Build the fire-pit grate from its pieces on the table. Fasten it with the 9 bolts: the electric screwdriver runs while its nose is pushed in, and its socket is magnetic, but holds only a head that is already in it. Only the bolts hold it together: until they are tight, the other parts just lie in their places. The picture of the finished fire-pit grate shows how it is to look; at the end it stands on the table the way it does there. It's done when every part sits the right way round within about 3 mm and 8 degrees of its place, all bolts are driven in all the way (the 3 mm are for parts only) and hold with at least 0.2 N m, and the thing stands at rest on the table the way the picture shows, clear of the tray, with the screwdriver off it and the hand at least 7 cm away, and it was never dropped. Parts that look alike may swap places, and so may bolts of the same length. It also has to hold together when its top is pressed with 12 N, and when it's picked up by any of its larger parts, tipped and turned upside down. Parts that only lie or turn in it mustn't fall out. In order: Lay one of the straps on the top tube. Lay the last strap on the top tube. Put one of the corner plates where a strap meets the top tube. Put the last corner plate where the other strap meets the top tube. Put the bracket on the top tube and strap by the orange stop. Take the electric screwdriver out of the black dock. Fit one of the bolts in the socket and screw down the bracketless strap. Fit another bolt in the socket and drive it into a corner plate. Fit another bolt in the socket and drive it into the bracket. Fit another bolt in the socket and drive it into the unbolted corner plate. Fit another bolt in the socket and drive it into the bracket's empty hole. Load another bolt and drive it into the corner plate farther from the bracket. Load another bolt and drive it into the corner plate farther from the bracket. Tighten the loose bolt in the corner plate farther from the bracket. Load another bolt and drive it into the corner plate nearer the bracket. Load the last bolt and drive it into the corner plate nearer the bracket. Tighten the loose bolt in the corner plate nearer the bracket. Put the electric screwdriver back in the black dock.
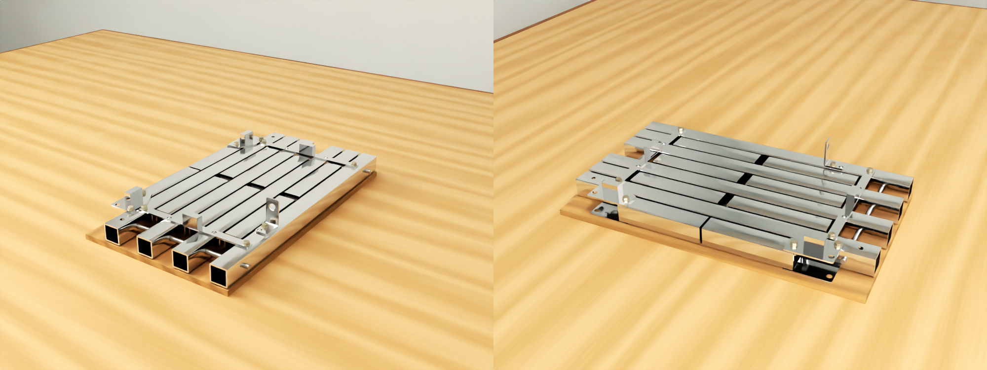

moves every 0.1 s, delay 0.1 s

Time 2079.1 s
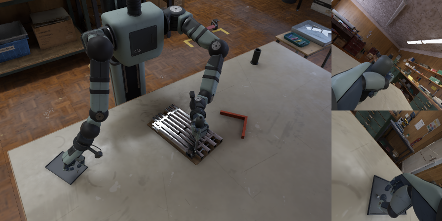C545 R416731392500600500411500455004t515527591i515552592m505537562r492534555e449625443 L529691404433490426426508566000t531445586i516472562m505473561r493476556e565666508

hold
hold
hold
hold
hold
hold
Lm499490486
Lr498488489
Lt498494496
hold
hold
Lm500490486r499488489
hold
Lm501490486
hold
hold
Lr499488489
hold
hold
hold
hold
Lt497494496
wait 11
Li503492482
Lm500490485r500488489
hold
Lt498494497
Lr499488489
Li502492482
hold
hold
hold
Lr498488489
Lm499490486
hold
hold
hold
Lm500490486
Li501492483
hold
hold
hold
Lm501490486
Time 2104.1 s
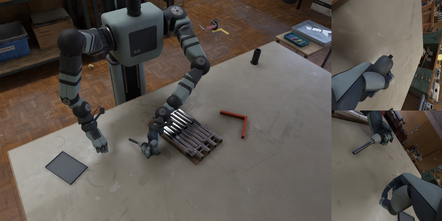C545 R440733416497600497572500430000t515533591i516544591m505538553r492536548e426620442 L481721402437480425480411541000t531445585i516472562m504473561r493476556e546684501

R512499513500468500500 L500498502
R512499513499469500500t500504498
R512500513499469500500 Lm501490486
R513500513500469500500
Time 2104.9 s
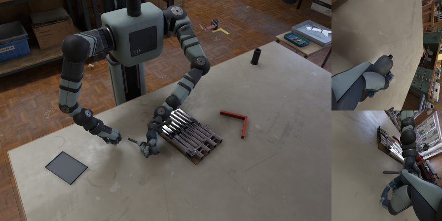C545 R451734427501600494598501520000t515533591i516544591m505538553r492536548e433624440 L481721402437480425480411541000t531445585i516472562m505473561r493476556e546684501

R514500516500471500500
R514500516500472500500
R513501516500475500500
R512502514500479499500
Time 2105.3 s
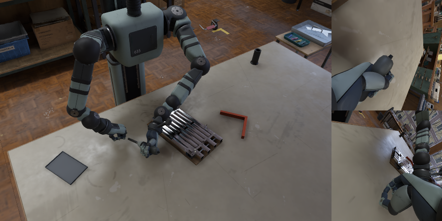C545 R456734433503600495584501554000t515533591i516544591m505538553r492536548e443626441 L481721402437480425480411541000t531445585i516472562m505473561r493476556e546684501

R511504512500483499500
R509506511500486500500i501497498
R506508508500491500500
R502510504500496500500
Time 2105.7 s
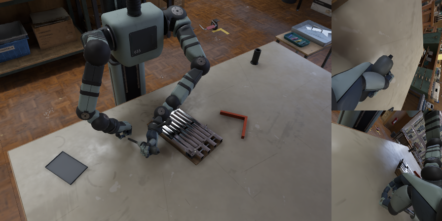C545 R461737437505600496569500572000t515533591i516544591m505538553r492536548e448629441 L481721403437480425480411541000t531445585i516472562m505473561r493476556e546684501

R500507502
R500502501499500500500
hold
hold
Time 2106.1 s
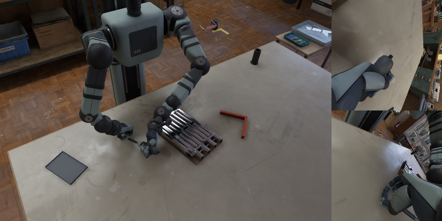C545 R461739438505600495568500574000t515533591i517544591m505538553r492536548e449631441 L481721402437480425480411541000t531445585i516472562m505473561r493476556e546684501

hold
L501499501501500500500
Lm499490486
hold
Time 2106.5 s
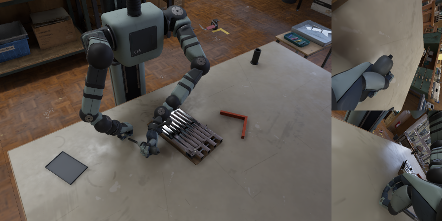C545 R461739437505600495568500574000t515533591i517544591m505538553r492536548e449631441 L481721402437480425480411540000t531445585i516472562m504473561r493476556e546684501

hold
Lm500490486
hold
hold
Lr499489488
hold
hold
Rt500504498
hold
Lm501490486
hold
hold
hold
hold
hold
Lm500490486r499488489
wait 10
Rt501504498
hold
hold
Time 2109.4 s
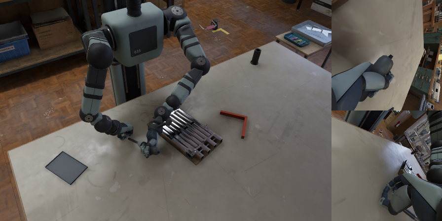C545 R461739437505600495568500574000t515533591i517544591m505538553r492536548e449631441 L481721402437480425480411540000t531445585i516472562m505473561r493476556e546684501

hold
hold
hold
hold
hold
Lm499490486
hold
hold
Lm500490486
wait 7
Lm501490486
hold
Rt501504497
hold
hold
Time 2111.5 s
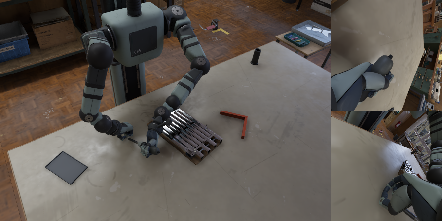C545 R461739437505600495568500574000t515533590i517544591m505538553r492536548e449631441 L481721402437480425480411540000t531445585i516472562m505473561r493476556e546684501

hold
Rt500504498
Lm500490486
hold
Lr499488490
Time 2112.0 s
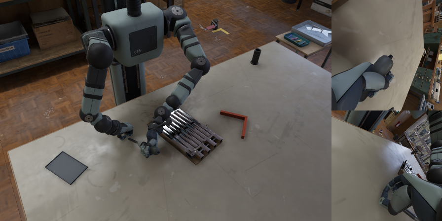C545 R461739437505600495568500574000t515533590i517544591m505538553r492536548e449631441 L481721402437480425480411540000t531445585i516472562m505473561r493476556e546684501

hold
hold
hold
hold
Lr499488489
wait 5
Lt498495497
hold
hold
hold
Lm499490486r499489488
hold
hold
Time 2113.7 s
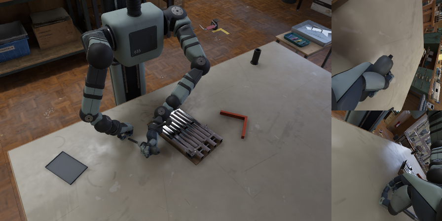C545 R461739437505600495568500574000t515533590i517544591m505538553r492536548e449631441 L481721402437480425480411540000t531445585i516472562m504473561r493476556e546684501

Lm500490486
Lt498494497
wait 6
Lm501490486r499488489
hold
hold
Lt497494496
hold
Lm500490486
hold
L499499502
L497500505t498494496
L495502507i501492482r498488489
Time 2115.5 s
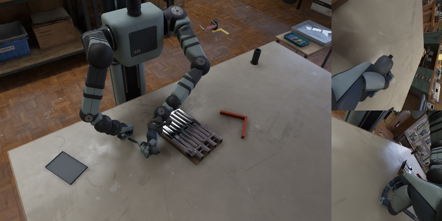C545 R461739437505600495568500574000t515533590i517544591m505538553r492536548e449631441 L480721403437480425480411540000t531445585i516472562m505473561r493476556e546684501

L496503507
L495502506
L495502506
L495501506
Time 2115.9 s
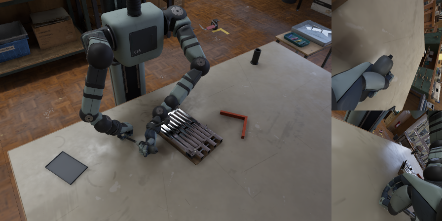C545 R461739438505600495568500574000t515533590i517544591m505538553r492536548e449631441 L478723405437480425480411540000t531445585i516472562m505473561r492476556e545685501

L496501505
L496501505r499488489
R500499501 L495501506
L494500507i502492482
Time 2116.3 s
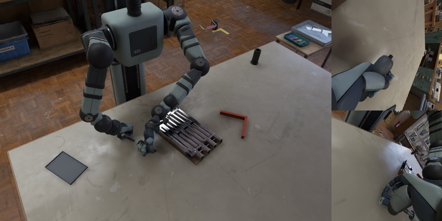C545 R461739438505600495568500574000t516533590i517544591m505538553r492536548e449631441 L477723406437480425480411540000t531445585i516472562m505473561r492476556e545685502

L494499507
L494498506
L495498506
Lt497494497
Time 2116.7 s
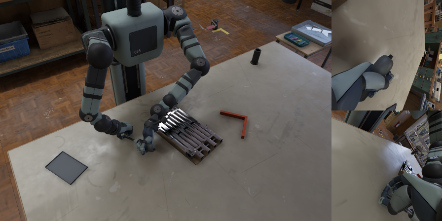C545 R460739438505600496568500574000t516534590i517544591m505538553r492536548e449631441 L476722407436481425479411541000t531445585i516472562m505473561r492476557e546685502

L496501504
L496502504
L496503504
L497503504m499490486
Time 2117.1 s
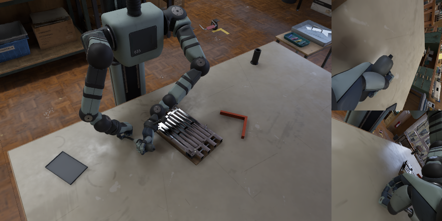C545 R460739438505600496568500573000t516534590i517544591m505538553r492536548e449631441 L476723407436480425480411541000t531445586i516472562m505473561r493476556e545686502

hold
L498502503
L500501501m500490486
Rt500502499i500498499 L503500499
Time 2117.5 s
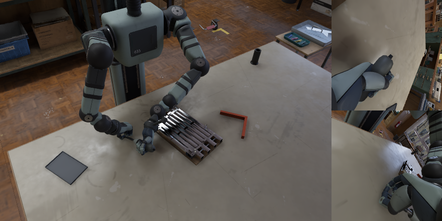C545 R460739438505600496568500574000t516535590i517543591m505538553r492536548e449631441 L476723407437481425480410540000t531445586i516472562m504473561r493476556e545686502

R502498499t499500500i500499500 L505499497t498494496
Rt500499500i500501500 L507498495
Rt500498500 L510496493r499488489
Ri500502500 L513494491
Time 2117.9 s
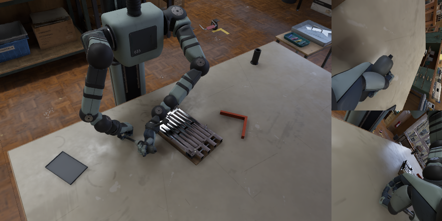C545 R461739437505600495568500574000t515534590i517544591m505538553r492536548e449631441 L479723404437481425480410540000t531445585i516472562m504473561r493476556e545685501

Rt500498500i500503500m500500501r500500501 L513492491
Rt499497500i499505501m500499504r500499504 L512492492
Rt499497500m500499506 L507495496
Rm500499506r500499505
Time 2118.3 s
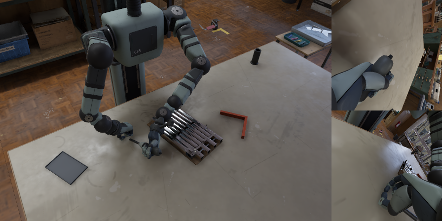C545 R461739437505600495568500574000t515531590i516548591m505537557r492535551e449631441 L484721401437480425480411540000t531445585i516472562m504473561r493476556e546683501

Rm500500505r500499504 L500498501i502492483
Rt500499500
Rm500500502r500500502
Rr500500501
Lm501490486
